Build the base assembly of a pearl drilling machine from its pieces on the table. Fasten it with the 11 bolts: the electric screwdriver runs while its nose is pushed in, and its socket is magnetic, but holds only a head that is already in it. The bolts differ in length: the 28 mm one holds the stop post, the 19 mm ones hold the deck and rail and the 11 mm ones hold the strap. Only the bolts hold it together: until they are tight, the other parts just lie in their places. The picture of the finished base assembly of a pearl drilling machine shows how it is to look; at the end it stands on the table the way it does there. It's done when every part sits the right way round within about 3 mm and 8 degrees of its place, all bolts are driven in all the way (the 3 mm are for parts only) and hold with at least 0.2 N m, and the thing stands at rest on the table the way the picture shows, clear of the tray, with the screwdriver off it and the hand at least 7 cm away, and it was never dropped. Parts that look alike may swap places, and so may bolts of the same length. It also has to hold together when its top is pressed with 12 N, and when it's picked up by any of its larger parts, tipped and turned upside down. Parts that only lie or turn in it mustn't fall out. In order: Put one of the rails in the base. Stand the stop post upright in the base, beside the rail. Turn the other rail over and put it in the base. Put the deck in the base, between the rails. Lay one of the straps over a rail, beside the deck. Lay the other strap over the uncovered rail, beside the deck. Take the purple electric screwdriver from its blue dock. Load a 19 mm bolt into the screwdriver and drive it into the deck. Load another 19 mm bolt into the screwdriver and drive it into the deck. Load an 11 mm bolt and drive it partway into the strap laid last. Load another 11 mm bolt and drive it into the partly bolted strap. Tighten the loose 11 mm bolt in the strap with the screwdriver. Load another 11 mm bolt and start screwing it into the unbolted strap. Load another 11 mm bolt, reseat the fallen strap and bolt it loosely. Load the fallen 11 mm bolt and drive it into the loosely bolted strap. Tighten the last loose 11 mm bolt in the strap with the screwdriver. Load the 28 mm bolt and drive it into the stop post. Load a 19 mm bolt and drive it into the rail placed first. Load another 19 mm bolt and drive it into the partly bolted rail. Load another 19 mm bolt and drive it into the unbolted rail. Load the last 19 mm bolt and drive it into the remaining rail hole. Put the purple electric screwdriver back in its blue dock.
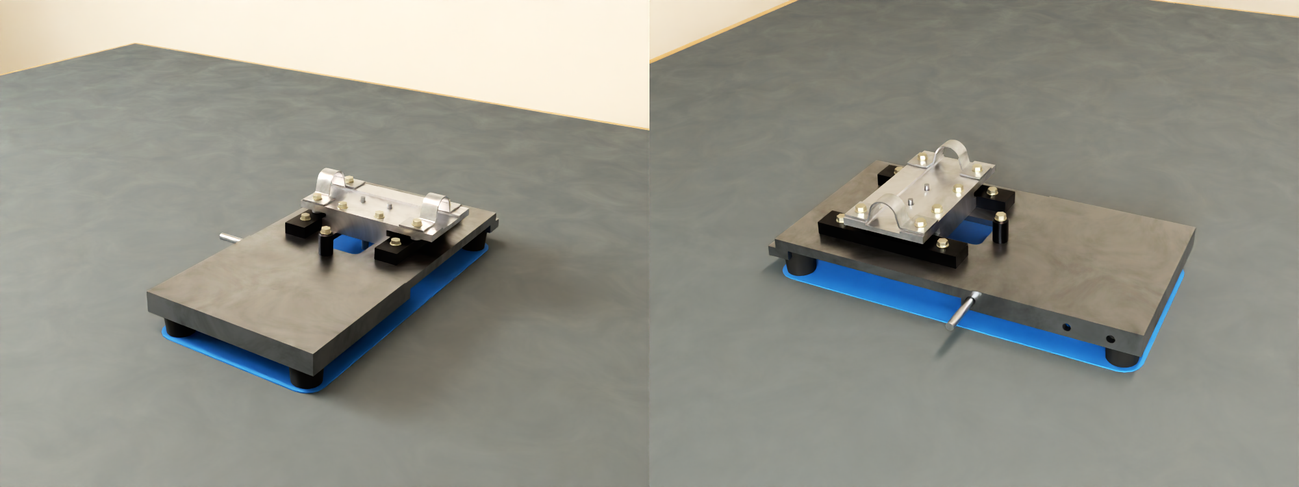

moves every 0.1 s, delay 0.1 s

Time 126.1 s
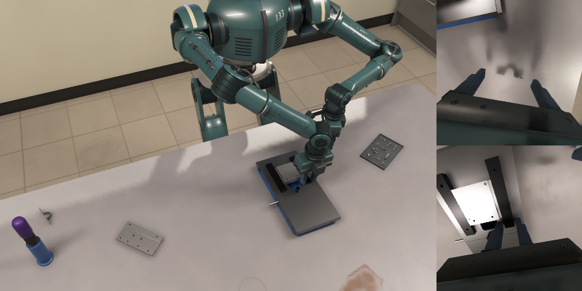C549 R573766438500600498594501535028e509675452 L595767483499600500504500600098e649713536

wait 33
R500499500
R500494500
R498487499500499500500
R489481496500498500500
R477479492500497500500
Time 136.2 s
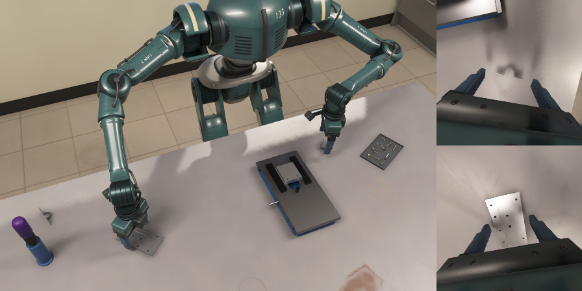C549 R439772393501600500543499590082e427685460 L595767483499600500504500600098e648712536

R500507500
R500502500
hold
R500500500500500500460
R500500500500500500460
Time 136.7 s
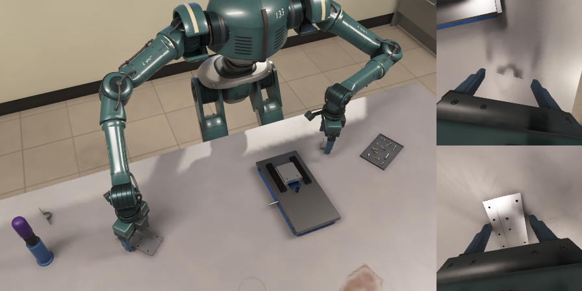C549 R439775393501600500543499590082e428686460 L595767483499600500504500600098e648712536

R500500500500500500460
R500500500500500500460
R501500500500500500490
R500500500500500500490
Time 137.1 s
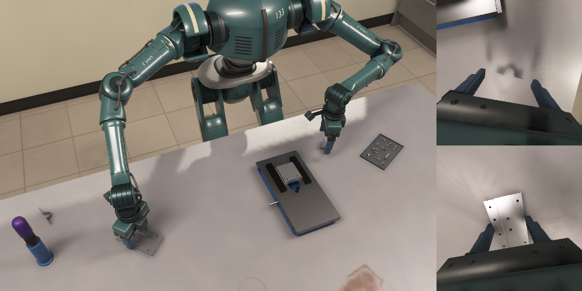C549 R439775393501600500544500590067e428686460 L595767483499600500504500600098e648712536

R500500500500500500490
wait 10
R500497500
R500491500
R506484502500499500500
R515480506500497500500
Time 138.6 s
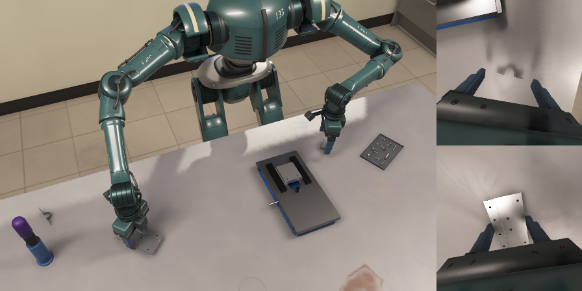C549 R439772393501600500543500590067e428686460 L595767483499600500504500600098e648712536

R527480511500495500500
R537482517500493500500
R544484520500492500500
R547487520501492500500
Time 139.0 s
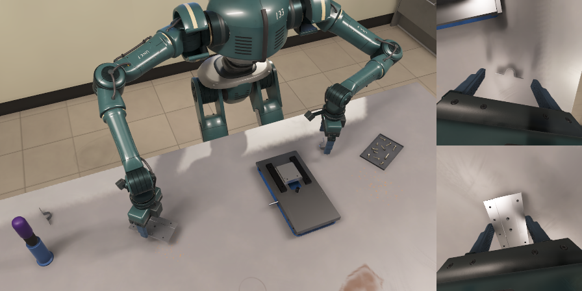C549 R452764398501600500535500594067e424681462 L595767483499600500504500600098e648712536

R548490520501491500500e507491495
R548492520500491499500
R547492521500491499500
R547493522501490500500
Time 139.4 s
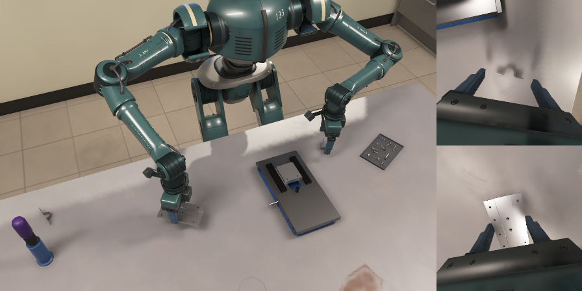C549 R473760407501600500523500597067e426677461 L595767483499600500504500600098e648712536

R547494522501490500500
R548493522500490500500e520493487
R549493522500489499500
R549493522500489499500
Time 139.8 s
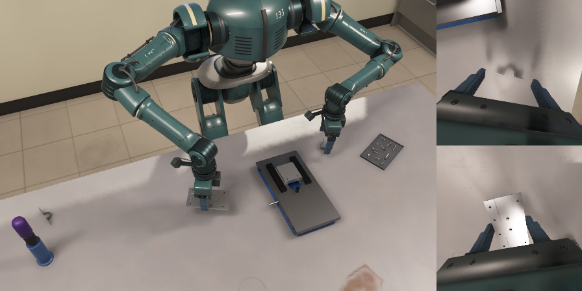C549 R493757417500600500508500600067e433675456 L595767483500600500504500600098e648712536

R548494522500490500500
R548494520500490500500e533494486
R548495519500490499500
R547495519500490499500
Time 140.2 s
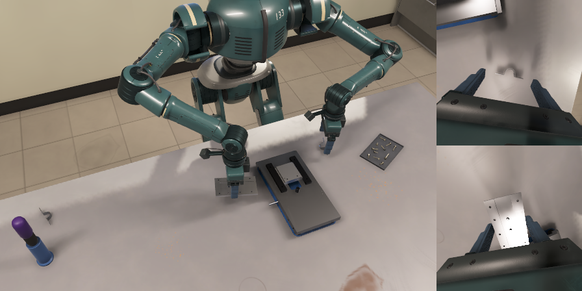C549 R514755426500600500492500600067e446673450 L595767483500600500504500600098e648712536

R546496520500490500500
R547498521500491500500
R547500522500491500500
R546500522500491499500e542500496
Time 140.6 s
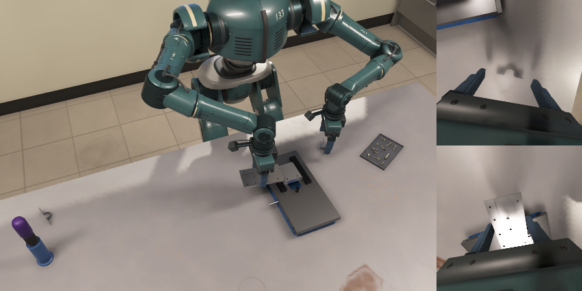C549 R535754435500600500478500597067e462673445 L595767483500600500504500600098e648713536

R544500520500492499500
R540502518500494500500
R532506514500495500500
R523508509500497499500
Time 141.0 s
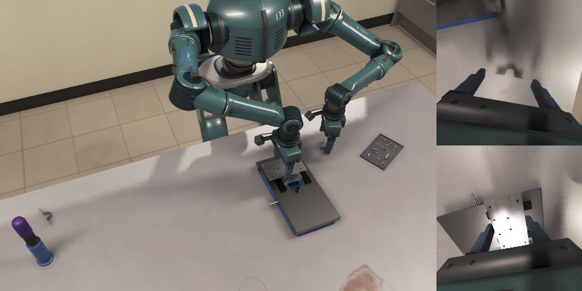C549 R553755444500600501467499594067e481674444 L595767483500600500504500600098e648712536

R513509505500498499500
R506509503
R502508501
hold
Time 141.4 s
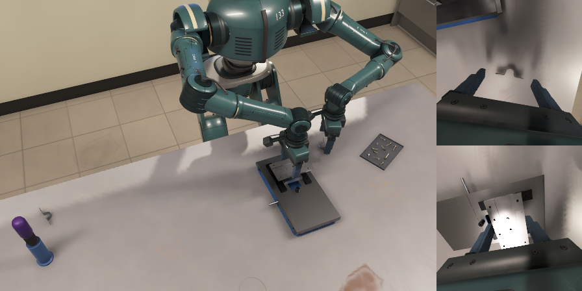C549 R558759446501600501464499593067e487677445 L595767483499600500504500600098e648713536

hold
hold
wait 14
R500500500
R500503501
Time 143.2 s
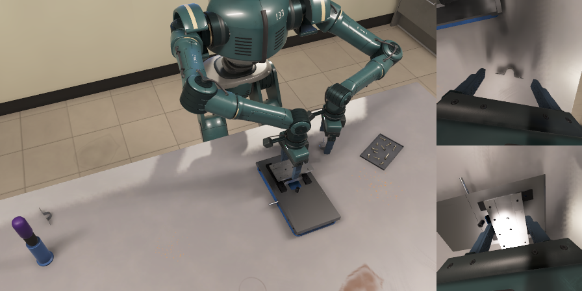C549 R558759446501600501464500593067e488678445 L595767483499600500504500600098e648712536

R501505501
R501505501
R500504501
R499504500
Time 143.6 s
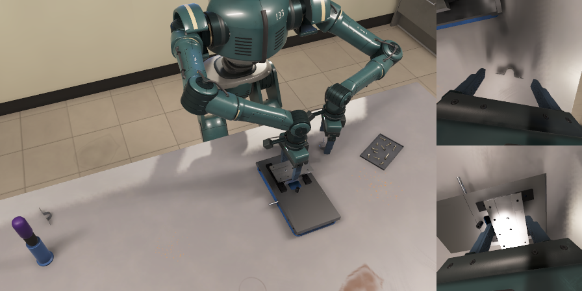C549 R558761446501600501465500593067e488678445 L595767483499600500504500600098e648712536

R499503500
R499502500
R499502500
R499503500
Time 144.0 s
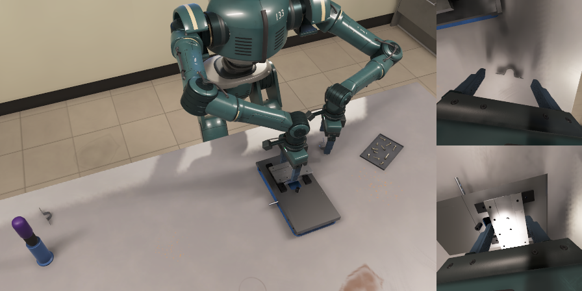C549 R558762446501600501464500593067e488679445 L595767483499600500504500600098e648712536

R499503499
hold
R500500500
hold
hold
